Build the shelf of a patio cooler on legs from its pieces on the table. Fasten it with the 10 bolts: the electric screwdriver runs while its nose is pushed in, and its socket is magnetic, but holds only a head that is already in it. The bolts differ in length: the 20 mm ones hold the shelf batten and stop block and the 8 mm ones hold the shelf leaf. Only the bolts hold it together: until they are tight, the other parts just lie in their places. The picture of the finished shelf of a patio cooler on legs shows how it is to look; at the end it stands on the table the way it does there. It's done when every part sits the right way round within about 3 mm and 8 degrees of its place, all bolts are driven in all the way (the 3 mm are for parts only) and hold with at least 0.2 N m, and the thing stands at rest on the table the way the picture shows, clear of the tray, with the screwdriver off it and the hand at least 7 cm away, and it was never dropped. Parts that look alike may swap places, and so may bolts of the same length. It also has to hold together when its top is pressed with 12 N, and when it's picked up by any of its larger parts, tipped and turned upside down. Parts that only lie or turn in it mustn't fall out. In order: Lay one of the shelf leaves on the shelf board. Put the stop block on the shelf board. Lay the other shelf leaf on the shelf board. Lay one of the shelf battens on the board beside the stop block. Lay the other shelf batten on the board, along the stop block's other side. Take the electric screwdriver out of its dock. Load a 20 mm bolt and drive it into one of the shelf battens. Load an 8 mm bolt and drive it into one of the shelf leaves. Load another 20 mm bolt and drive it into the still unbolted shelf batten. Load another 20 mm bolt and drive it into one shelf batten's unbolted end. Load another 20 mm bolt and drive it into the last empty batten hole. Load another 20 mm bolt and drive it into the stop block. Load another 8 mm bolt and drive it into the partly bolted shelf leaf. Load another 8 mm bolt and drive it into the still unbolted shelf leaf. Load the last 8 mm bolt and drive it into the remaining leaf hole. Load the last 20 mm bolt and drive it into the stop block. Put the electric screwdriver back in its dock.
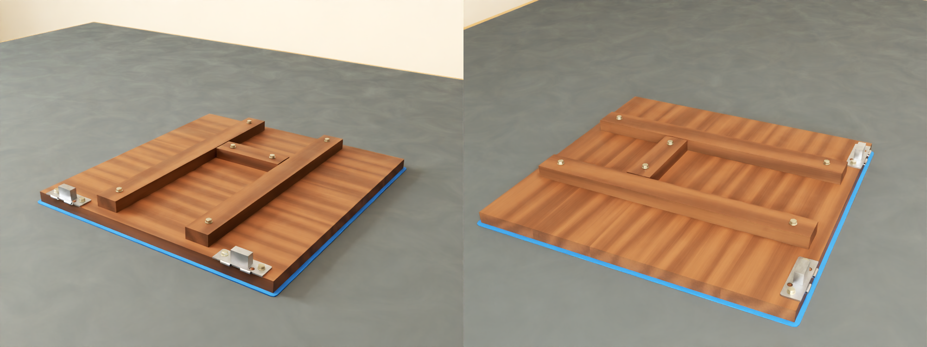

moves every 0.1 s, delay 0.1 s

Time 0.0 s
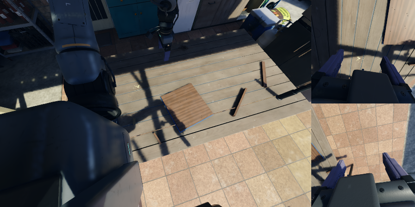C569 R617587174498600497526498403094e549518143 L514625379499600502531502405094e447524357 E574569

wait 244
R500498500 L500498500
R500494500e500494500 L500494500e500494500
R500488500e500487499 L500488500e500487500
R500482500e500481499 L500482500e500481501
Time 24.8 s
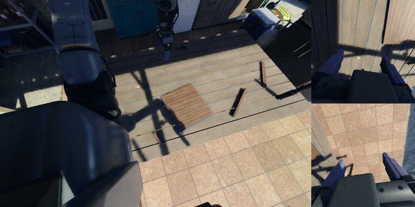C568 R616579174498600497526498403094e548510143 L513617378499600502531502405094e446517356 E574569

R500478500e500477500 L500478500e500477501
R500474500e500473500 L500474500e501473500
R500470500e501470500 L500470500e501470501
R500467500e502466499 L500467500e500466502
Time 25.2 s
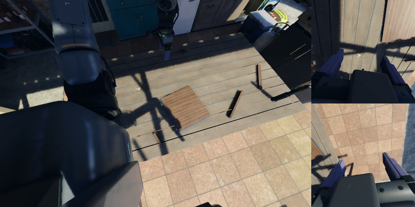C569 R621578175498600497525498403094e552511145 L519617380499600502530502405094e452517357 E574569

R501466500e503462497 L500465500e501463504
R501466500e504460495 L500466500e501462507
R500466500e506458493 L500467500e501461509
R500468501e508457491 L500468500e501460512
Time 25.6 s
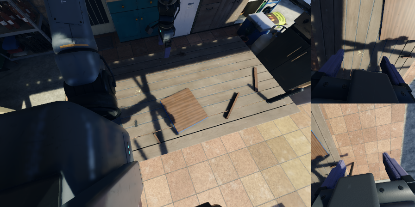C569 R617571174499600497527498404094e548506145 L513609378499600502532502405094e446511352 E574569

R501472501e510458489 L500471500e501461514
R501476500e511460488 L500476500e501464516
R501480500e511463487 L500481500e501468517
R501485500e511468486 L500486500e501474517
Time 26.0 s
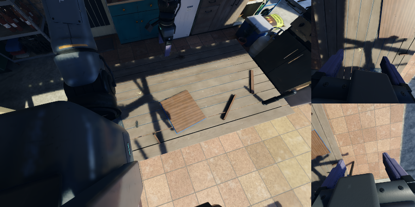C569 R616569173499600497526498403094e546505145 L514607378499600502531502405094e446510352 E574569

R501492500e511476487 L500492500e501480516
Re510484489 Le501487514
Re507490492 L499500500e500493510
hold
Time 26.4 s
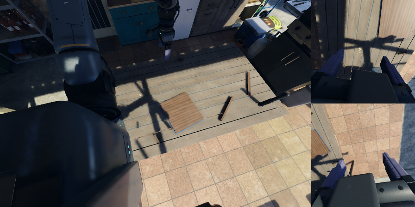C569 R616581170498600497525497403094e548513139 L515620375499600502531502405094e448519353 E574569

hold
R500499500
B500500501
B501499505
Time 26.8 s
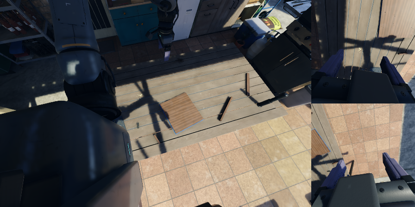C569 R616581175498600497526498404094e548512143 L512619379499600502531502405094e446518357 E574569

B502497511
B502495519
B503493527
B505492534
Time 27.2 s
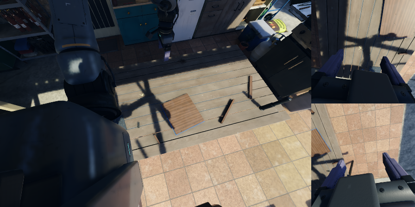C569 R617581177498600497528498404094e550512144 L509619379499600502533502406094e443518356 E574569

B506490540
B507489546
B507487552
B508486558
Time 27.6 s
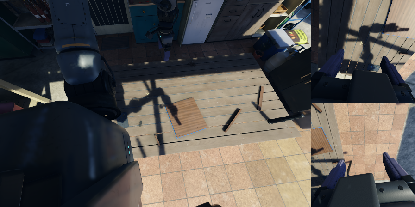C569 R619581180498600497530498405094e553512146 L507619380499600502535502406094e441518355 E574569

B509485563
B510484568
B511483572
B511482575
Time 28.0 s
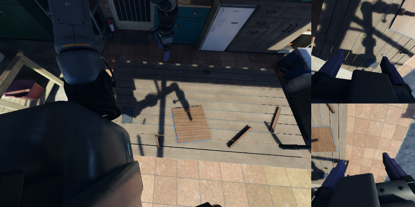C568 R617580181498600497530497405094e550511146 L504618380499600502535502407094e438518355 E574569

B511481577
B511481579
B512480581
B513480582
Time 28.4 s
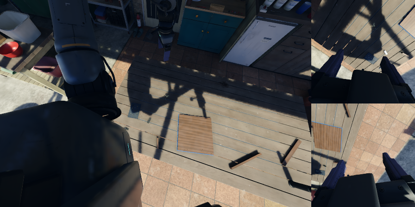C568 R621581177498600497531498405094e555513143 L509619376499600502536502407094e443519351 E574569

B513480583
B512481582
B512481581
B511481579
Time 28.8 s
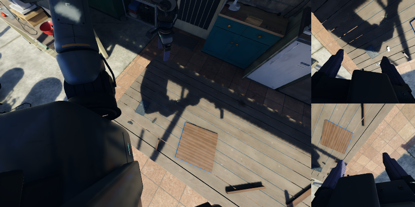C568 R620581182497600497531497405094e554512147 L507619381499600502536502407094e441518355 E574569

B511481576
B511482573
B511484570
B510485565
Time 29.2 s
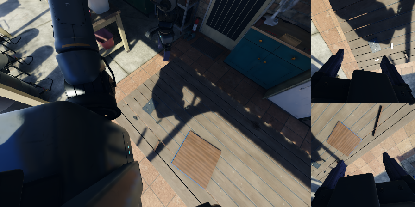C568 R616581176497600497528497404094e547513141 L509620377499600502533502406094e445519355 E574569

B508485560
B507486556
B507488550
B506490543
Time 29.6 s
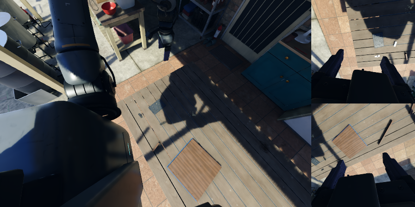C568 R621578180498600497531497405094e555509146 L508616380499600502536502407094e442516354 E574569

B505491537
B504492531
B503494523
B502496516
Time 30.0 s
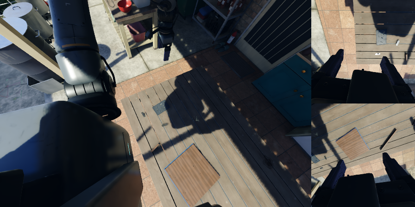C569 R612578173498600497527497404094e545509142 L507616377499600502532502405094e440515354 E574569

B502498509
hold
hold
hold
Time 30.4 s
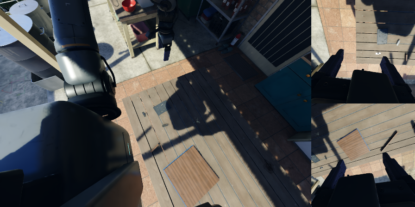C569 R611578171498600497525497403094e543509141 L509616377499600502530502405094e442515355 E574569

hold
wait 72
E499500
E487500
E463500
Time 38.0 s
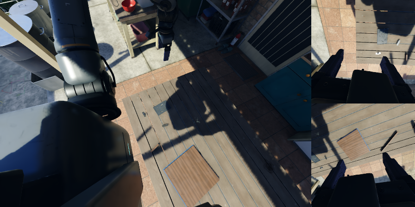C569 R611578172498600497525498403094e543509141 L509616377499600502531502405094e442515355 E574569

E432500
E400500
E375500
E357500
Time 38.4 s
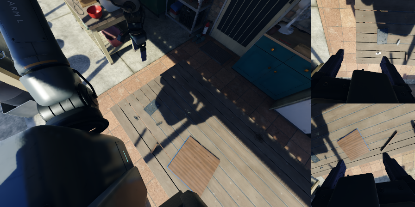C569 R627583202498600496548498412094e569514155 L479621376499600502553502415094e419520339 E552569

E350500
E354500
E369500
E392500
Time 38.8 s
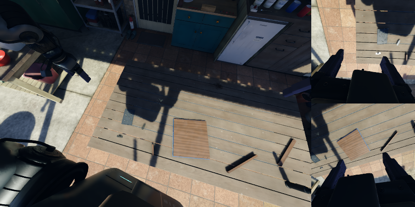C569 R622580289501600496591498460094e604512216 L399618337498600501593502465094e374518271 E515569

E423500
hold
hold
hold
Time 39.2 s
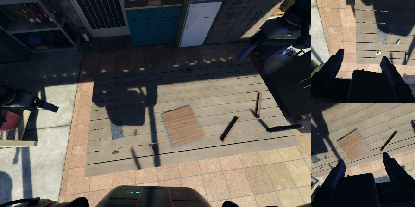C568 R590582331502600497600498496094e600513257 L365620293498600500600502502094e366519223 E500569

hold
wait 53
L499502499
L497506498
L495511498501501500500e493510497
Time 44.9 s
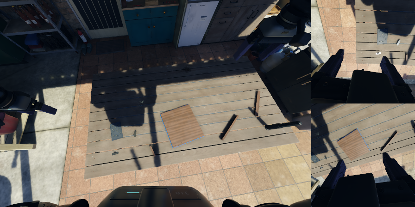C568 R588582333502600497600498498094e600513259 L363621290498600500600502504094e366520220 E500569

L494515496
L493520495501501499500e488519495
L493525494501502499500e485525494
L493530492500502499500e485528494
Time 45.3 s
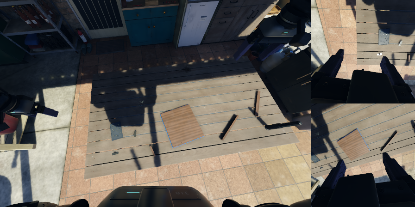C568 R588582333502600497600498498094e600513259 L360628288499600501600501502094e361528218 E500569

L494535491500503500500e485531495
L498540490500504500500e485536495
L502544489500505499500e486540495
L506548488499506499500e487544496
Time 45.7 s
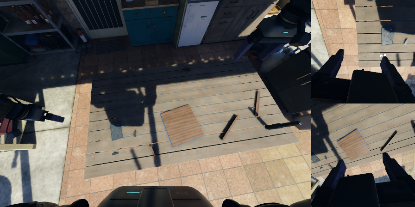C568 R588582333502600497600498498094e600513259 L359645284500600501600500497094e354544215 E500569

L511551488498508499500e490547499
L518554488498510499500e493550500
L524555488498511499500
L531553490498513499500
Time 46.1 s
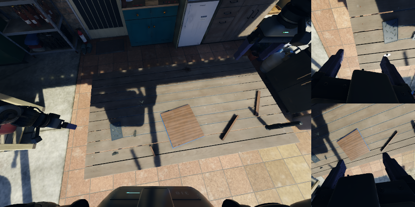C568 R588581333502600497600498498094e599513259 L365667279502600498599498483094e351565216 E500569

L537553490497514499500e504555507
L544551490497516499500
L549546494498518499500
L553543493498520499500
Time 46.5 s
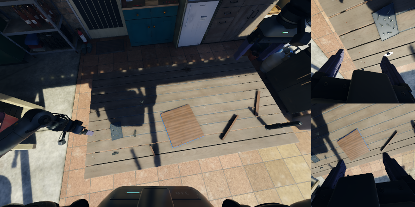C568 R588582333502600497600497498094e600513259 L383691275503600493592494461094e355591220 E500569

L555538496499521499500e520547516
L557533498500521499500
L557527499501521499500
L557522499501521499500
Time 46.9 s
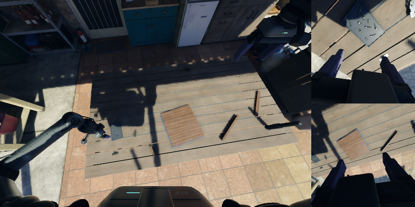C568 R588582333503600497600497498094e600513259 L409707273503600491574492434094e365611227 E500569

L556517501502521500500
L553513501503521500500
L550509501503520500500
L545506502503518500500
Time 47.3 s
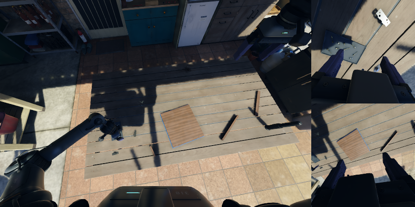C568 R588582333503600497600497498094e600513259 L433714273501600494549494413094e377624234 E500569

L541503503504516500500
L535502502504514500500
L529501502503511500500
L523500502502509500500
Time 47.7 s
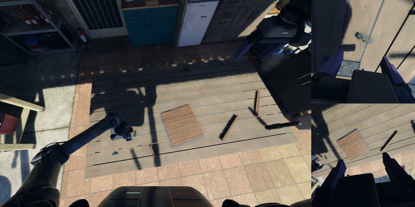C568 R588582333503600497600497498094e600513259 L451716273500600499527500404094e387630239 E500569

L517499501502507500500
L510499501501504500500
L505499500500502500500
hold
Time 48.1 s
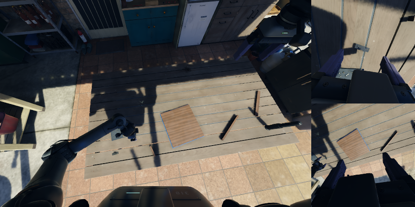C568 R588582333502600497600497498094e600513259 L458715274500600502518502402094e391632241 E500569

hold
hold
hold
L500500500500500500466
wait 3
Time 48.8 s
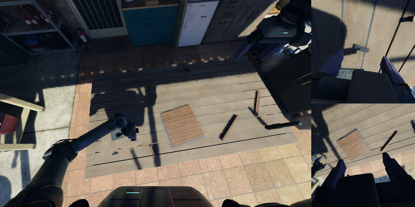C568 R588582333502600497600498498094e600513259 L458715274500600502518502402086e391632241 E500569

hold
hold
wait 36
L500500500500500500508
L498505500500502500500
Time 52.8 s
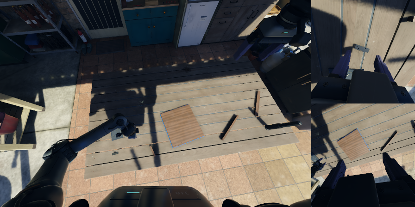C568 R588582333502600497600498498094e600513259 L458715274500600502518502402060e391632241 E500569

L496513500500505500500
L495521499500508500500
L495527500501510500500
L495529501501509500500
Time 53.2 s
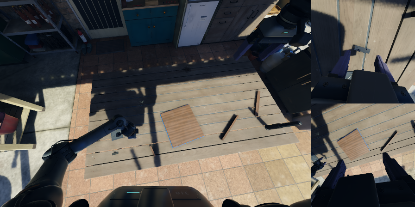C568 R588582333502600497600498498094e600513259 L456722274500600501509501400068e390632240 E500569

L496528501500506500500
L498523501
L499516500
L500509500
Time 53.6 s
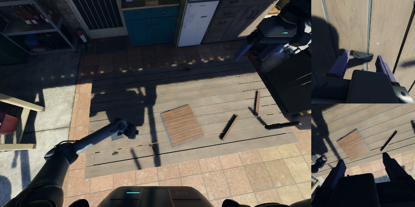C568 R588582333502600497600497498094e600513259 L455734274499600501501501400068e392634239 E500569

hold
L500501500
L500500500500500500460
L500500500500500500460
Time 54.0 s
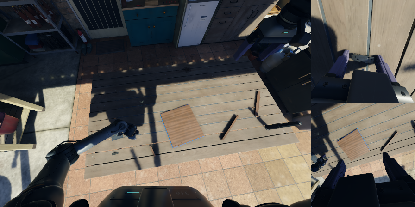C568 R588582333502600497600498498094e600513259 L455735274500600502501502400068e392634239 E500569

L500500501501500500460
L500500500
L500500499500500500460
L500500500500500500490
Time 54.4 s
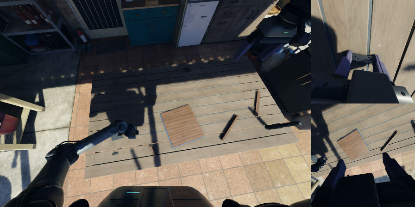C568 R588582333502600497600498498094e600513259 L455735274500600502501502400051e392634239 E500569

L500500500500500500490
L500500500500500500490
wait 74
R498505499501497499460 L500494500
R493513496504491497460 L501483500499500499500
R487522493508484494460 L504472501497498497500
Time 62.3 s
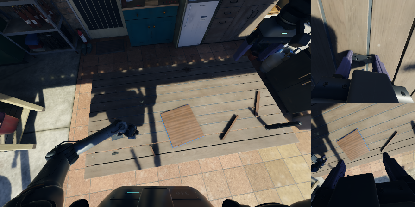C568 R588584333504600498600496502094e602514258 L455733274500600502501502400051e391633239 E500569

R482530491512478493500 L509463503493495494500
R477536490515474493460 L517462504488491490500e501494514
R474537489516472495460e534524484 L525466505483487484500e501489521
R472538489517472497466e538539489 L529469506481485480500e497484523
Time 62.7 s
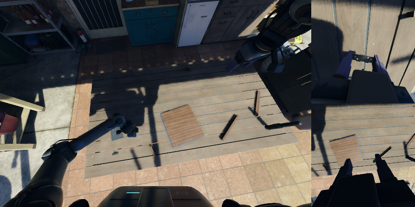C568 R579598328511597520592482534044e616520250 L460718275513599490511489401051e390630245 E500569

R472538489518472498500e539550491 L530471507481484478500e494483519
R472538488518471500500e538556488 L530472508483483476500
R472538487518471502500e535559481 L530471510484483475500
R471538485517471504500 L531471511486483473500
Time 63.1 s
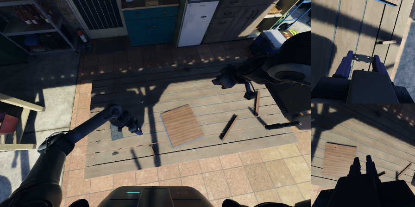C568 R567615322498588548570467563017e632544245 L473705279548583473525457413051e389626248 E500569

R469537484517471505500e526553467 L530471512488484473500
R468536484516472507500 L529471513490483472500
R468536486515472509500 L529470514492483472500
R468536486514471511500 L528470515494483472500
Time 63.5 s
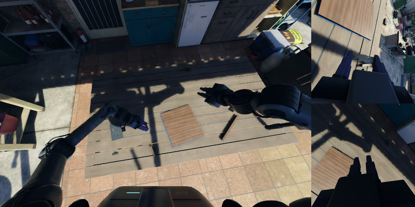C568 R554632315467572561543454578017e640563233 L485692285583551478522433429051e389631241 E500569

R469537484514471513500 L527469517495483471500
R469537482513471514500e498525506 L524469516497484472500
R470536480511471515500e493529517 L521472514499485474500e516519476
R470536479509471516500 L517477512500487478500
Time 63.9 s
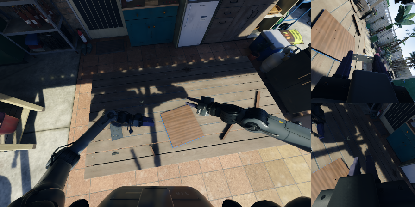C568 R541648308431552551518444581017e640573234 L495679292599512497508422438051e395640230 E500569

R469539478508469518500 L513483510501490484500
R469540477506470518500 L508491505500494491500
R470535478504471518500 L503495502500497496500
R469530480501475516500
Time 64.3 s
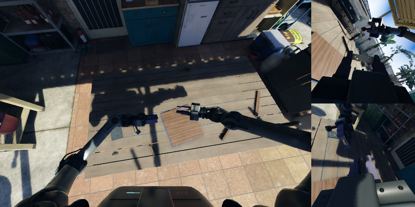C568 R528663299405526518498438578017e628588253 L500672295599491510499422438051e400643226 E500569

R465524485500482511500
R466516490500490506500
R473508494
R484503497
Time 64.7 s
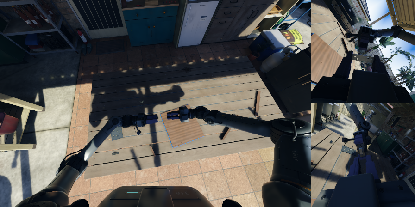C568 R514672293401511495489436576017e616600262 L500672295599491510499422438051e400643226 E500569

R493501500
R499500501500500500500
hold
hold
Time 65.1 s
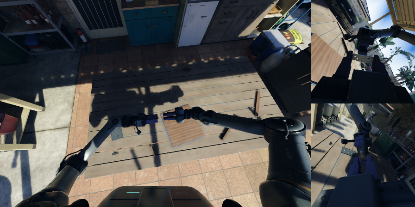C568 R511673293401511495489436576017e615601262 L500672295599491510499422438051e400643226 E500569

R500500500
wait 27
R499500500
R494501499500499500500
R488503497500499499500
R483504497500499499500
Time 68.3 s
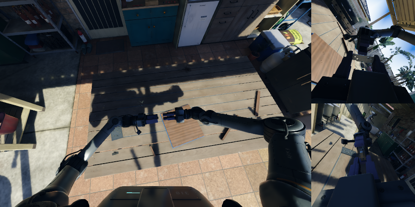C568 R509673293401512495489436576017e614601263 L500672295599491510499422438051e400643226 E500569

R482504497
R484503498500499500500
R488502498
R494501499
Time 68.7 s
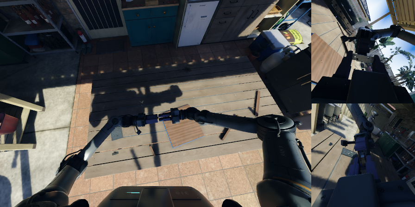C568 R502675292401512493487436576017e610604266 L500672295599491510499422438051e400643226 E500569

hold
hold
R500500500500500500483
hold
hold
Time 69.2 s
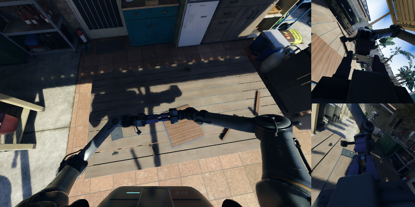C568 R501675291401512493487436576017e610604266 L500672295599491510499422438051e400643226 E500569

hold
hold
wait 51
L500500500500500500520
hold
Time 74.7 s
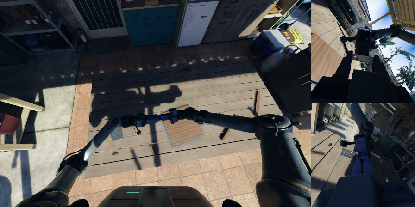C568 R501675291401512493487436576007e610604266 L500672295599491510499422438051e400643226 E500569

hold
hold
hold
R506498498500500499500 L493501499
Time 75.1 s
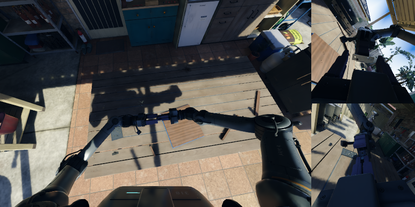C568 R501675291401512493487436576007e610604266 L500672295599491510499422438071e400643226 E500569

R516497495500501497500 L483503498500501500500
R524503486501503493500 L480508489500507505500
R527514474501504487500 L485513478500516513500
R530522467501505482500e528482478 L489516470501522519500
